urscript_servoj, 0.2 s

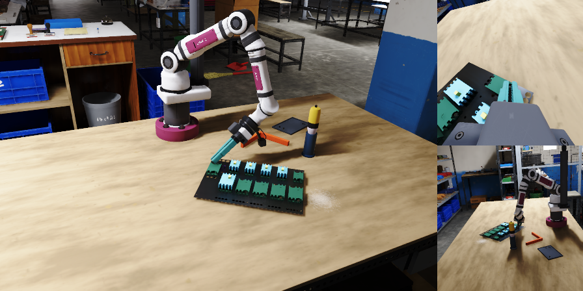R joints -36 53 110 -66 73 160, 301 33 33, 1 -77 -64, -96 17 -22, 6. Camera 1222 -380 621, -80 37 -47, 41 91 2
servoj([-0.6350, 0.9238, 1.9130, -1.1452, 1.2681, 2.7980])
rq_move(236)

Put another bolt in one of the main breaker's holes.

rq_move(186)
